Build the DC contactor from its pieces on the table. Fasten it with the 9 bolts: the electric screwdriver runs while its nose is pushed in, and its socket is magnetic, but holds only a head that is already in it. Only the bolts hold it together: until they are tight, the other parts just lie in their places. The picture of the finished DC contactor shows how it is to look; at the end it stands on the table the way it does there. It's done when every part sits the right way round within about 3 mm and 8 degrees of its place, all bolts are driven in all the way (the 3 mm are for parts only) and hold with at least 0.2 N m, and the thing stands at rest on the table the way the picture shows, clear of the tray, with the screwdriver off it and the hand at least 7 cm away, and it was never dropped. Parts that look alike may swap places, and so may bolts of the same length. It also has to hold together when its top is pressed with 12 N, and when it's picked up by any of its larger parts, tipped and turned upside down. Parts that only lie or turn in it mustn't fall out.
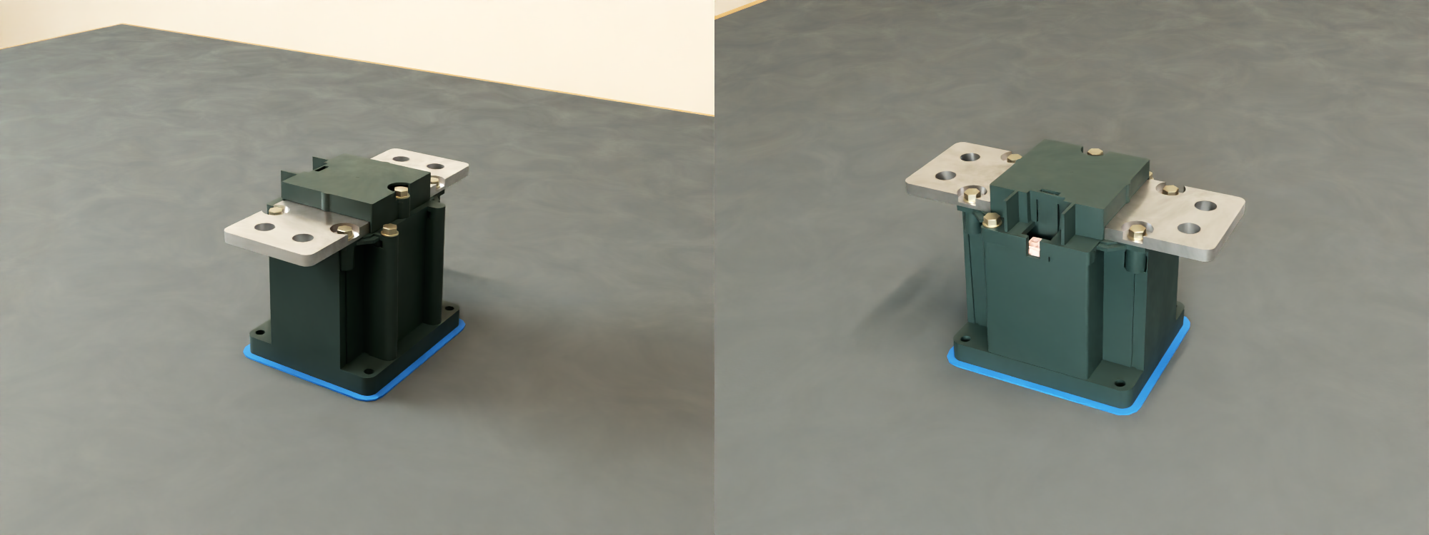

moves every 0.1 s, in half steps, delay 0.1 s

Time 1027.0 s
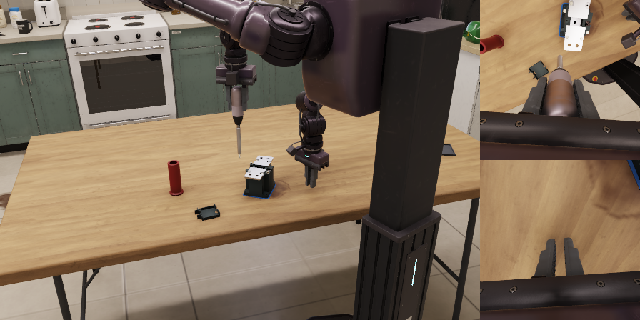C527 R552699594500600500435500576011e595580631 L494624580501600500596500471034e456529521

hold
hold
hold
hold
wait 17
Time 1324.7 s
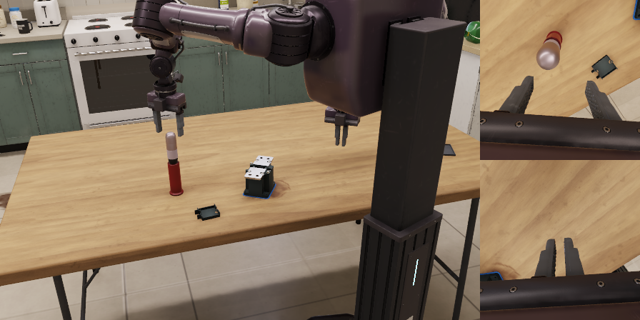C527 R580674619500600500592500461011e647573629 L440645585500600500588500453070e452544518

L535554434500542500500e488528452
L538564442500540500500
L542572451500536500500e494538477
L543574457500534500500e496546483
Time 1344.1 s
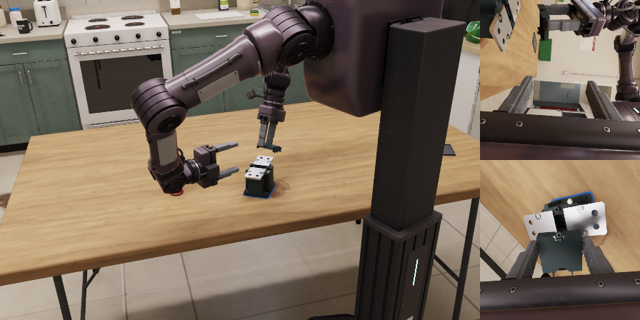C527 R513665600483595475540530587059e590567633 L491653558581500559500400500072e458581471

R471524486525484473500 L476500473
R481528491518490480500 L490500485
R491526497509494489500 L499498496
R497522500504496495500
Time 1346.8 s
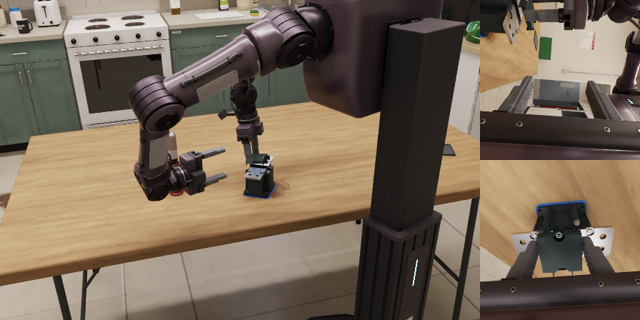C527 R504675598511599495531502595059e561569613 L484653551581500559500400500072e458579470

R508508504
R506508501
R504506499
hold
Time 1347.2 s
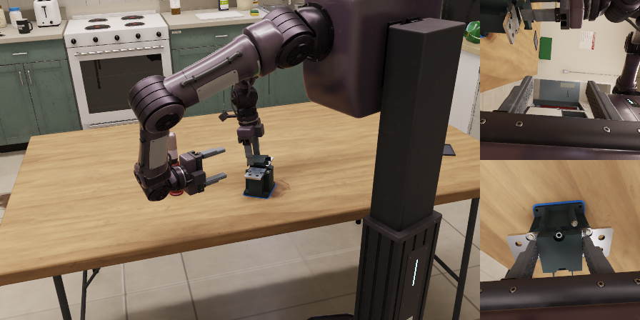C527 R505676599511599496531501595059e561569613 L484653551581500559500400500072e458579470

hold
R502498499
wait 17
R504500499
R503504498
R502506499
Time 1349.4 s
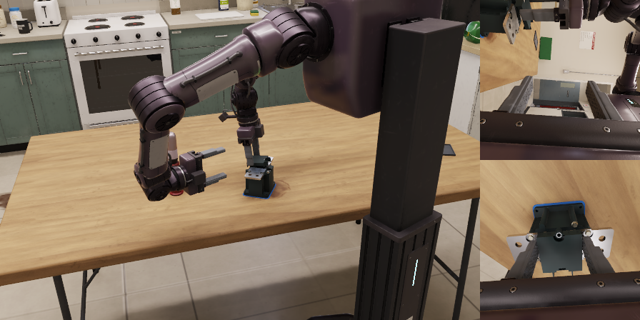C527 R505677599511599496531501595059e560570612 L484653551581500559500400500072e458579470

hold
hold
R506500498
R508500497
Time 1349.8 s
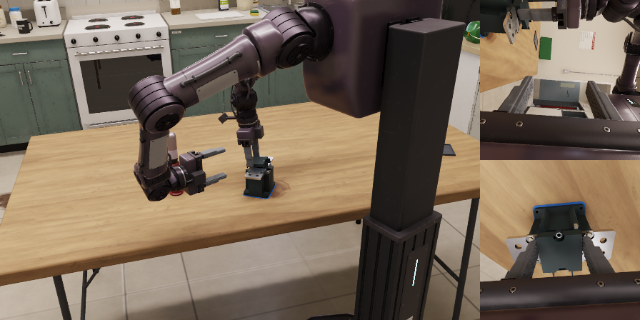C527 R505678598511599496531501595059e560570612 L484653551581500559500400500072e458579470

R508500497
R506500498
R504502499
R503504500
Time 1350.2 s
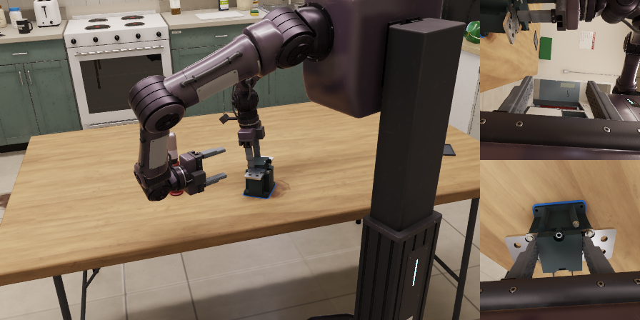C527 R506678598511599496531501595059e561571612 L484653551581500559500400500072e458579470

R504504499
hold
R507498500
R507498500
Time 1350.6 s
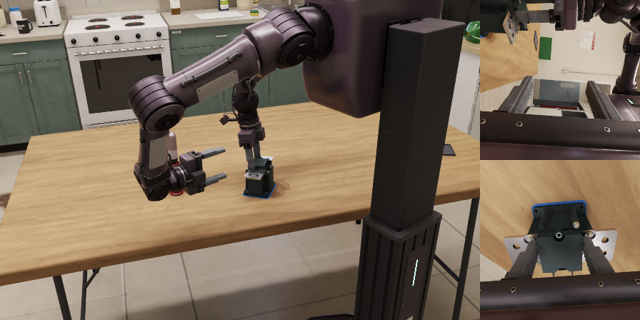C527 R506679598511599496531501595059e561571612 L484653551581500559500400500072e458579470

hold
hold
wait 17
R504500499502500503500
R506500498502500506500
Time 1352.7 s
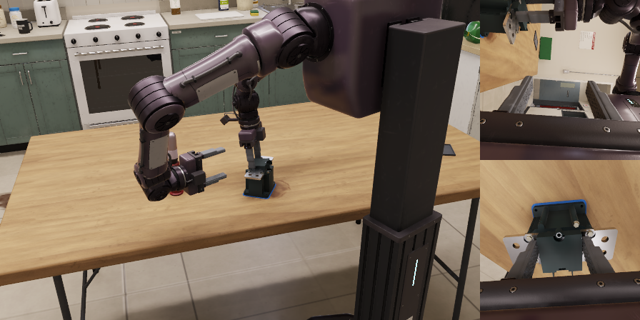C527 R506679598511599495531501595059e561571613 L484653551581500559500400500072e458579470

R506500498501500509500
R506500498501500509500
R506500498503500508500
R506500498502500506500
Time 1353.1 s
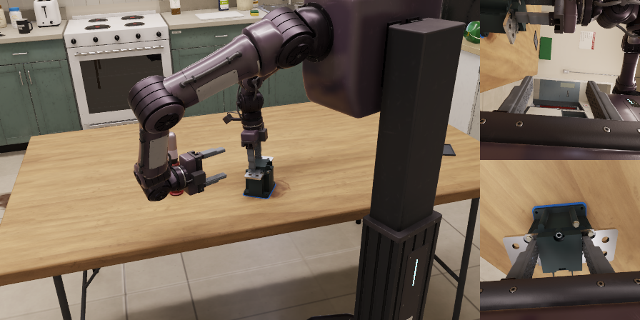C527 R506680598505600497531501595059e564571616 L484653551581500559500400500072e458579470

R506502498501500504500
R506502498502500503500
R506502498502500503500
R504502499
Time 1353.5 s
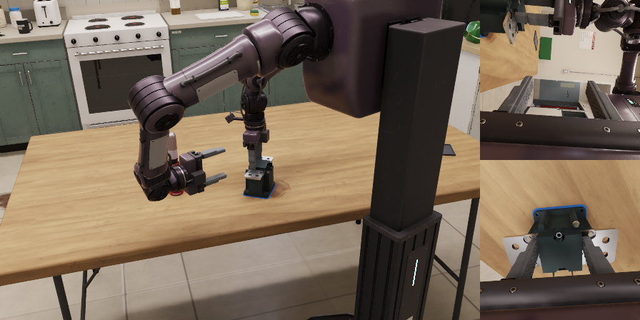C527 R507680598500600499531501595059e567571618 L484653551581500559500400500072e458579470

R504502499
hold
hold
hold
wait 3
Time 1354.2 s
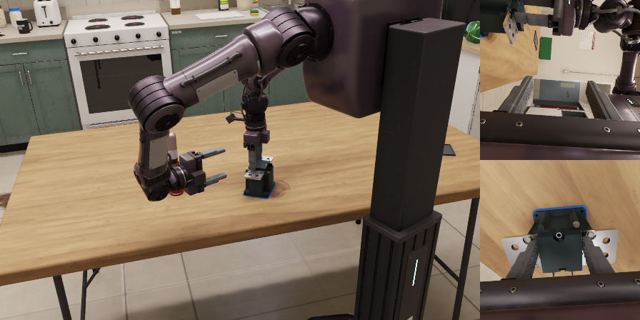C527 R507680598499600499531501595059e567571618 L484653551581500559500400500072e458579470

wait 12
R504500499500500500515
R504500499500500500509
hold
hold
hold
hold
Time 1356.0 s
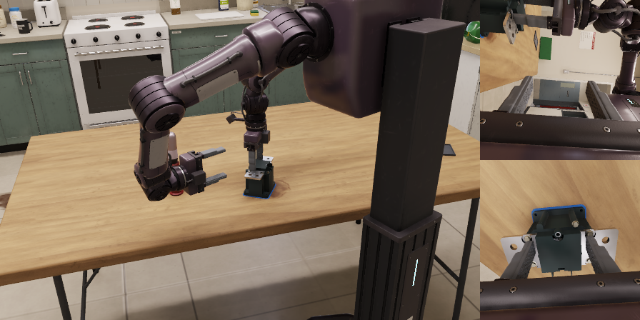C527 R507681598499600499531501595068e567571618 L484653551581500559500400500072e458579470

hold
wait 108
L502498499500500500490
R503494500 L500498503502500506500
R504488499500502500500 L493496507502500513500
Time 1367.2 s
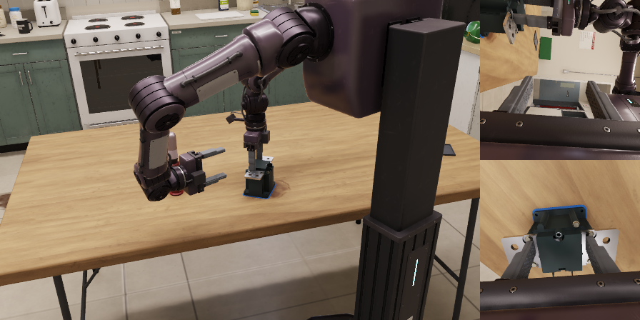C527 R507680598499600499531501595068e567571618 L483653551581500559501400500072e458579470

R514482502500510500500 L487488516504502524500e485468513
R526478506500520500460 L481482525505504535500
R541476517500534500460 L469476536506508550500
R556476527499550498460 L459472543508512560500
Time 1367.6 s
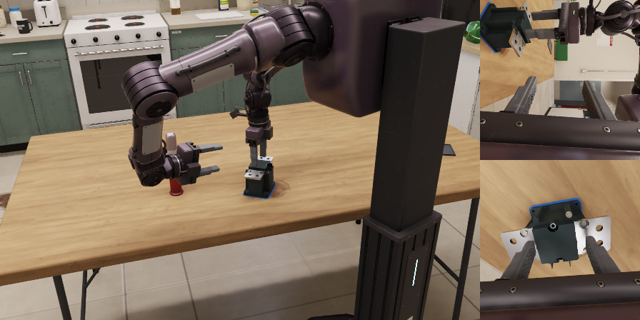C527 R510676599499600499542501591068e570569621 L479651556580516557522403496062e456572471

R576480535499566498500 L456470548509516565500e489464512
R592488534499578498500 L457472550507520566500
R600496535500584497460 L456474548505524567500
R600500538500584497467e591506529 L454478549504530565500
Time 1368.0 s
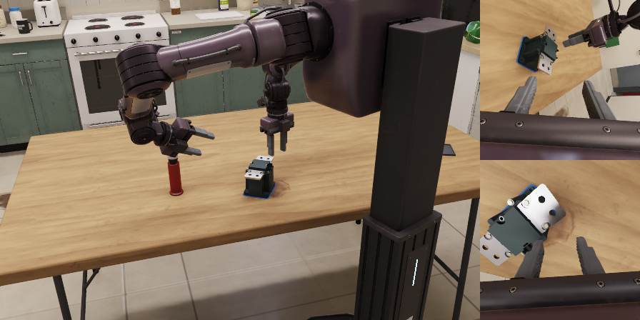C527 R527673606500600499582500557037e586570631 L469645567571550550565425484062e453563474

R595502541500584497500 L450482547500534563500
R593506542499586496500 L449484545499536562500
R595504541499586496500 L449488545495538559500
R596500540500586497500 L449492545491542557500
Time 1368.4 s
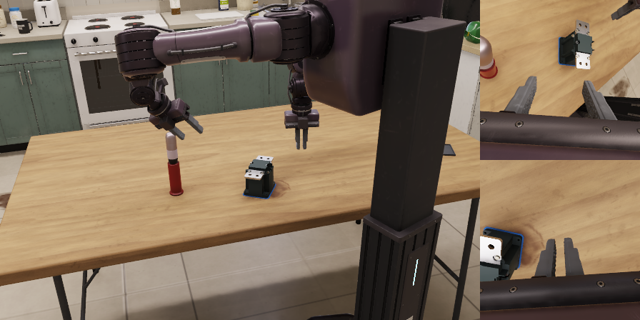C527 R548674615502600498600498494011e608571636 L457641577550579534585463462062e450557485

R597500542500586497500 L449496545489544554500
R601504544500584497500e594490491 L450500547487546551500
R597506542502584496500 L452502546484546547500
R595508538502584496500 L454504542483542541500
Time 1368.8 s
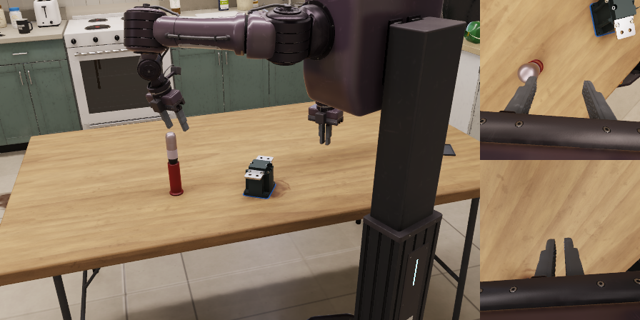C527 R570674625503600498575496434011e631570635 L446641588522596514576492435062e449550506

R595510538502586496500 L465518534486534532500
R594510540502586496500 L479536522489524522500
R594508537502584496500 L487552509493514515500e519516555
R594508537502586496500 L493560500497506507500
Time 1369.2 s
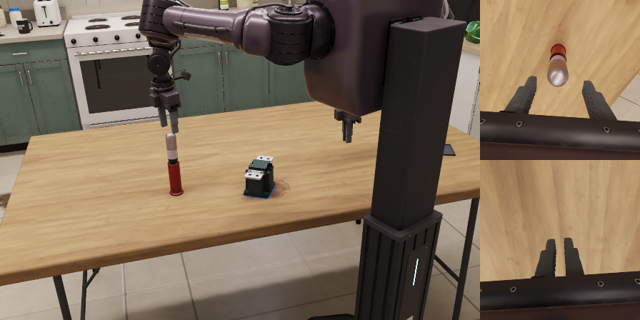C527 R591677634504600496518496402011e649568629 L438646595502600501560500420062e454548525

R592508538502586496500 L499556496500502503500
R591508539502584496500 L504548495
R590506542504584495500 L502532499
R593508542504584495500 L502520499
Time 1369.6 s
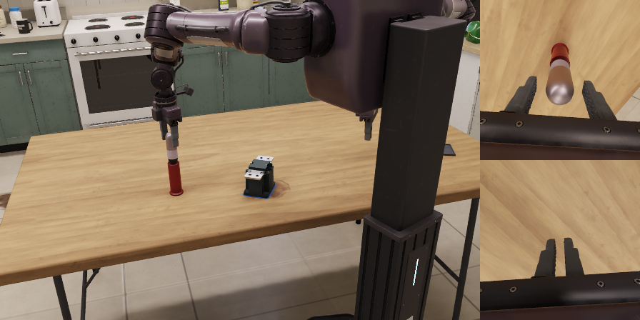C527 R612679643505600495454498411011e661564621 L438658595500600500558500418062e456553530

R591508539504584495500 L502508499
R593508532504586495500
R593512532504586495500 L499500496
R594516537504584495500
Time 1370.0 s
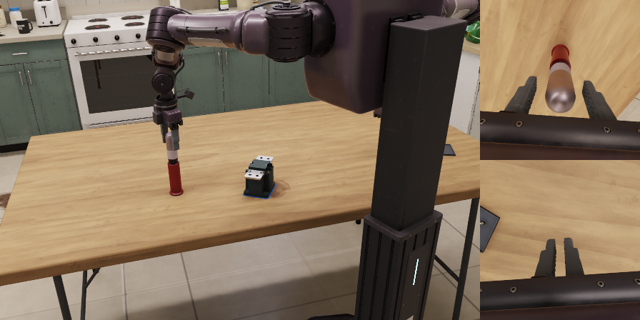C527 R633681651505600494409502459011e668561616 L438660595500600500558500419062e456555531

R595518538504584495500
R595516538505584494500
R590518535505580494500
R585522531504576495500
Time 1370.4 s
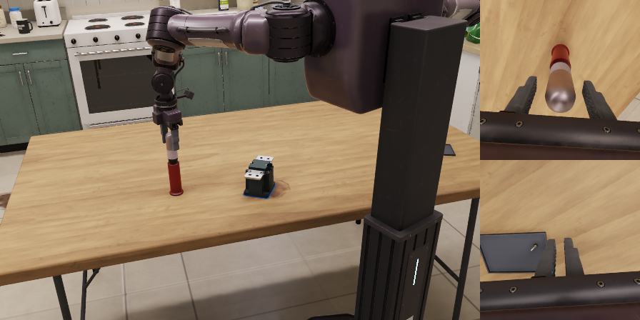C527 R655686660506600494403507522011e669562615 L438660595500600500558500419062e456555531

R573528525504564495500
R555534520505548497500
R532534512503530498500e475530517
R515530504502516499500
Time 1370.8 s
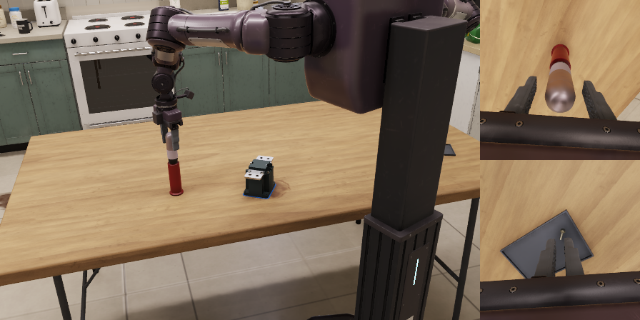C527 R669693665506600493422509562011e665568617 L438660595500600500558500419062e456555531

R505520504
R502514499502502499500
hold
R498500497
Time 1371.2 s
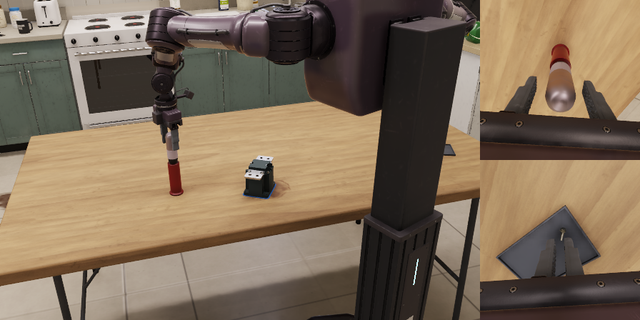C527 R670698666506600493426509566011e662572619 L438660595500600500558500419062e456555530

hold
hold
hold
hold
hold
R500498497
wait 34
R499500498 L500502497
R500506500 L503506498
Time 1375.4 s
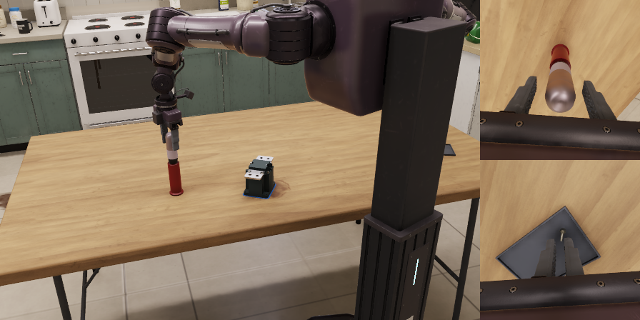C527 R670698666506600494425508566011e662572619 L438660595500600500558500419062e456555530

R498512501 L504514499
R497514500 L504524499e509510520
R499512498 L503528500
R500510497 L502522499
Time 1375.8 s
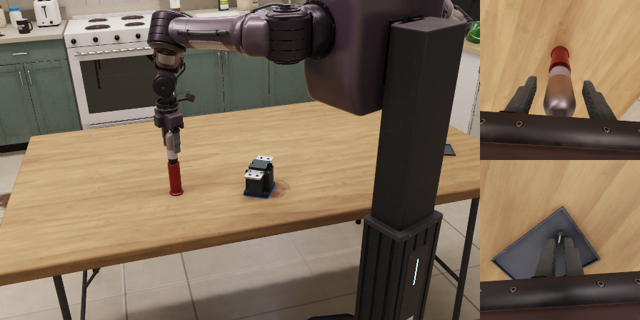C527 R670701667506600494425508566011e660574620 L439663595500600500558500419062e457557532

R498508497500498500489 L502516496500500500460
L500506497500500500460
R500498497502500499500 L500500497500500500460
hold
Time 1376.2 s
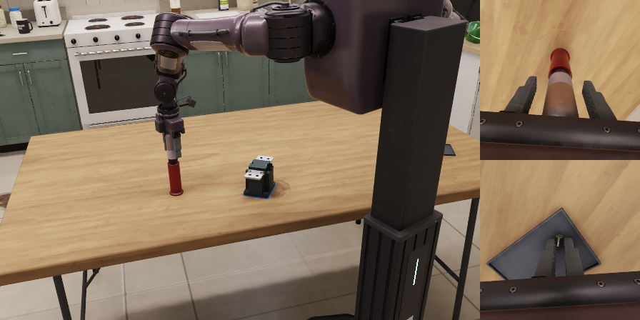C527 R670703667506600493425509565011e658576620 L439667596500600500558500419062e458559534

L500498497500500500460
L500498497500500500465
hold
hold
hold
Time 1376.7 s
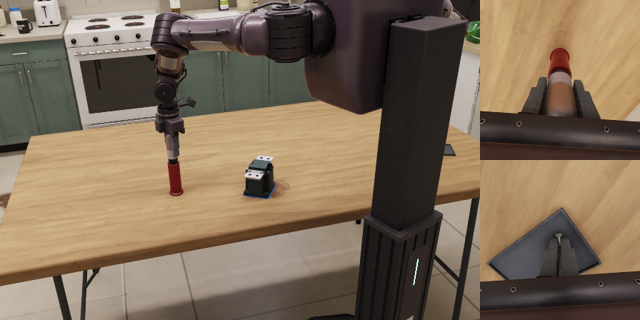C527 R670703667506600494425509566003e658576620 L439667596500600500558500419035e458559534

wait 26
R499494496 L500494497
R500488497 L500488497
R500478497 L500472497
R498470497498496501500 L499456496
R491466494498488504500 L499438496
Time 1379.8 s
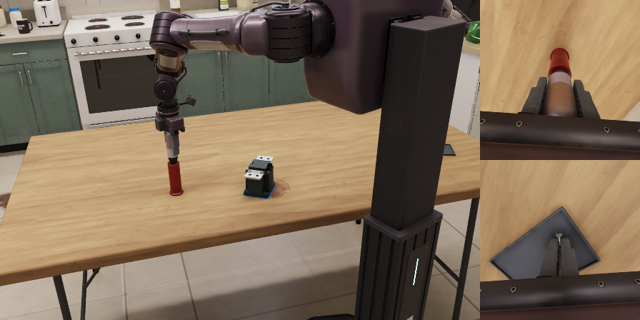C527 R670700667506600494425509566003e660574620 L439665596500600500558500418035e457557533

R479464490499476508500 L500428497
R466470487499462513500 L499422498
R457478484500450517500 L499418496
R446484482499438520500 L503420498
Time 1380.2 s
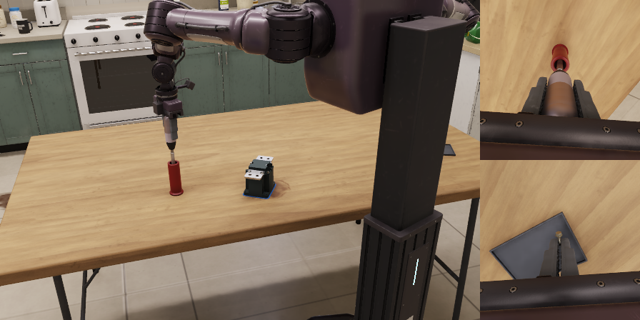C527 R666693665501600494414504551003e664568618 L439650596500600500558500419035e455550529

R436486479499430523500 L507428503500498500500
R432488476503428525500 L517438507500496500500e507468507
R431492475507426527500 L531446510500494500500
R433494474509426528500 L551460511500490500500e511474512
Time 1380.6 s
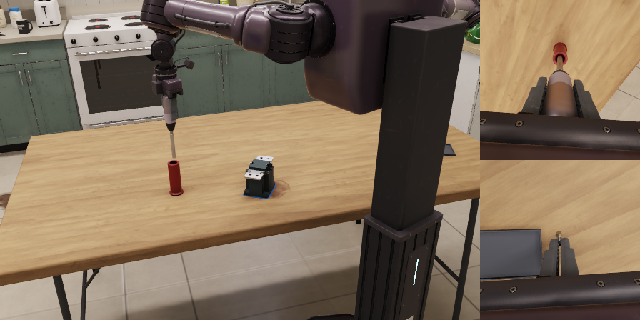C527 R652691662488599492401488501003e667565617 L441634597500600500559500419035e455542527

R434494475511426526500 L568474514500486500500e511476516
R432494476514426527500 L579486516500482500500
R431492475518428529500 L587494520502482499500e514494527
R434490473521428530500 L591500519500482500500e521488534
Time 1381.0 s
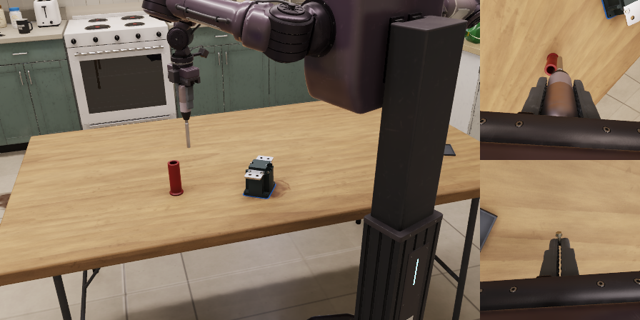C527 R637690657473596489421472446003e667563616 L455628601499600500568500426035e457537529

R436488474523430530500 L594498522500480500500
R437488476527432528500 L595500524499480498500e525502546
R434488475529432528500 L593502525499480498500
R432488476532432531500 L592500526502480499500e537492550
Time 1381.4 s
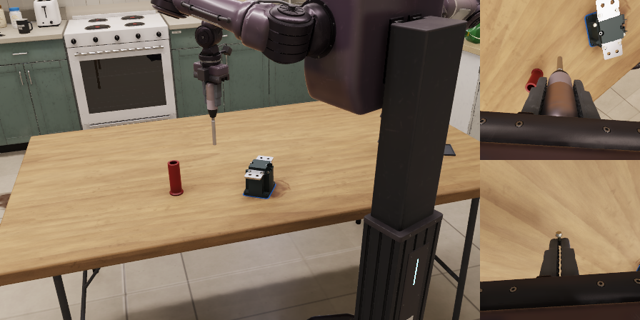C527 R622688652459590487468472410003e668563616 L476629606500600499578500437035e462536537

R436490474533434530500e491506509 L593500525502480499500
R436488474536438531500 L592496526500480500500
R435488477539440531500 L593494528500480500500e548502554
R436490474542440532500 L590494527502480499500e557488553
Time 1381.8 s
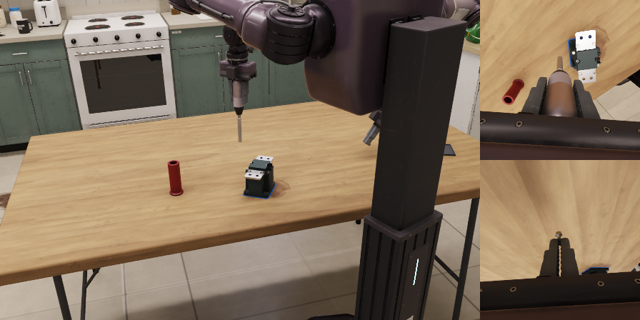C527 R607686647445582486521497402003e667564617 L497629612500600499587500450035e470536547

R434488473545442532500 L585496528502482499500
R432486469546444531500 L576500525500482500500
R431486470549446532500 L566502517500484500500e549510539
R432488469550448533500 L552504512502488499500
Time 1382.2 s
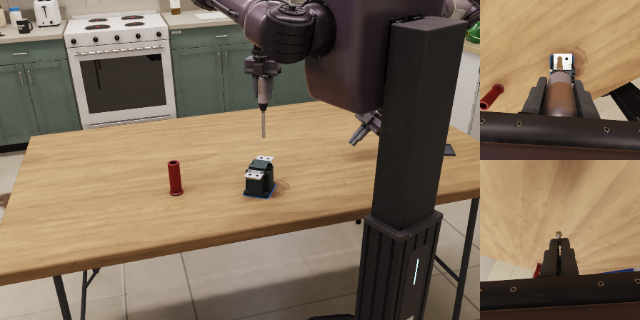C527 R593683642433573485557536426003e664566619 L516629619500600499593500463035e481536557

R441488471549452532500 L537502508502492499500
R446488475551456531500 L524500503500496500500
R448492478549460529500 L511498502
R449496479546464527500 L506498498500498500500
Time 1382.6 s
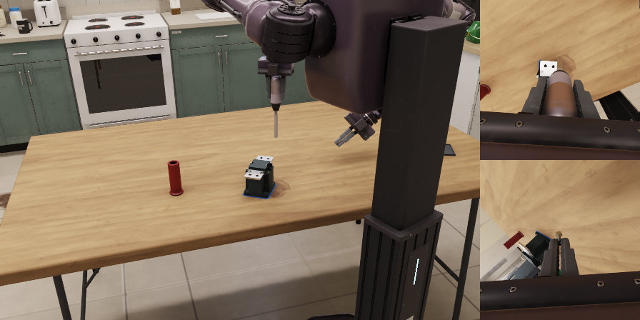C527 R579681637423562483564572472003e661570621 L525630622500600500595500470035e487537562

R450494481544468525500
R451492483543472523500
R457492484540476523500
R461492486539478521500e471520511
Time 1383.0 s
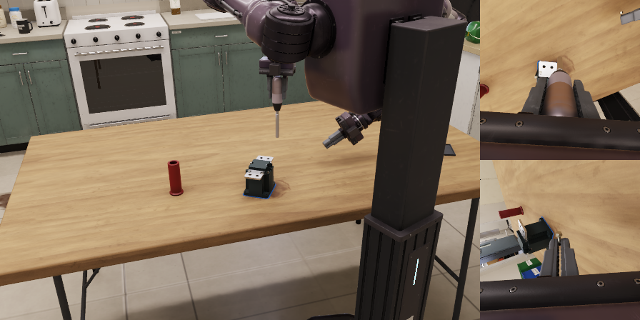C527 R567680633416552483550585515003e656574623 L526631622500600500596499471035e488537562

R461494486539478521500
R464494486537480521500
R465494485535484519500
R466492487534486518500
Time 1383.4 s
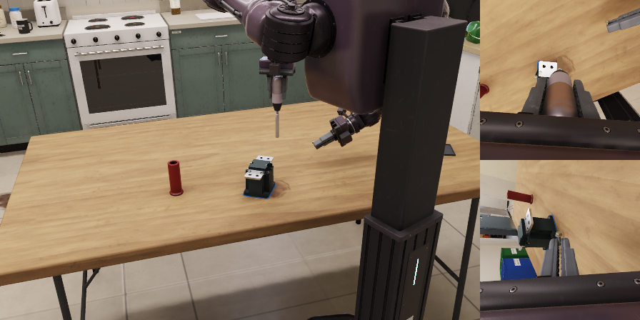C527 R559679630412543482531583547003e650579625 L526631622500600500596500471035e488537562

R468492486533486516500 L499496496
R469492487533486516500
R471490486531488517500
R471490486531488517500
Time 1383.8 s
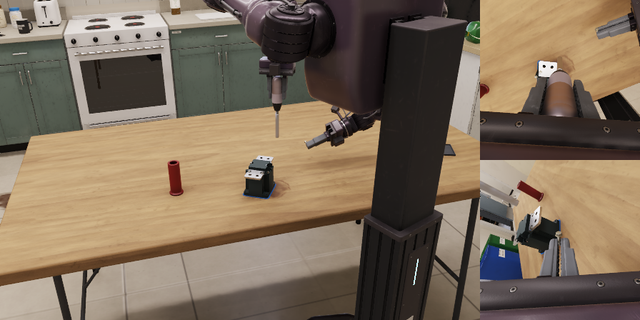C527 R551678628408536483515570570003e646582625 L526630622500600500596500471035e488537562

R471492486530490515500
R471492486532490514500
R469492487533490516500
R469492487531490517500
